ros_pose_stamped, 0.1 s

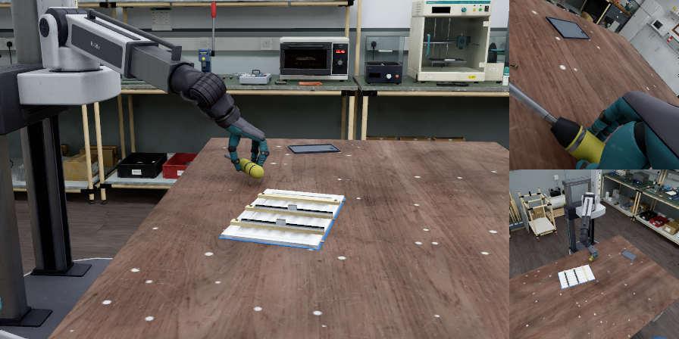R 608 -301 800, -1 1 -100, 86 52 0, 28, tips 15 23 122, 22 67 123, 5 67 123, -13 67 120, -27 63 108. Base. Camera 745 -1701 1165, -8 96 -26, 100 8 0
pose: {position: {x: 0.6084, y: -0.3015, z: 0.8004}, orientation: {x: -0.492, y: -0.870, z: -0.003, w: 0.007}}
gripper: {position: 0.0285}
thumb: {thumb_x: 0.0145, thumb_y: 0.0234, thumb_z: 0.1221}
index: {index_x: 0.0216, index_y: 0.0667, index_z: 0.1232}
middle: {middle_x: 0.0048, middle_y: 0.0670, middle_z: 0.1230}
ring: {ring_x: -0.0125, ring_y: 0.0667, ring_z: 0.1197}
little: {little_x: -0.0274, little_y: 0.0634, little_z: 0.1076}
base: {forward: 0.0000, left: 0.0000, turn_left: 0.000}

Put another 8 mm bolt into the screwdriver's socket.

pose: {position: {x: 0.6065, y: -0.3038, z: 0.7918}, orientation: {x: -0.492, y: -0.870, z: -0.002, w: 0.007}}
gripper: {position: 0.0133}
thumb: {thumb_x: 0.0142, thumb_y: 0.0490, thumb_z: 0.1131}
index: {index_x: 0.0207, index_y: 0.0533, index_z: 0.1201}
middle: {middle_x: 0.0048, middle_y: 0.0590, middle_z: 0.1200}
ring: {ring_x: -0.0126, ring_y: 0.0617, ring_z: 0.1185}
little: {little_x: -0.0275, little_y: 0.0630, little_z: 0.1076}
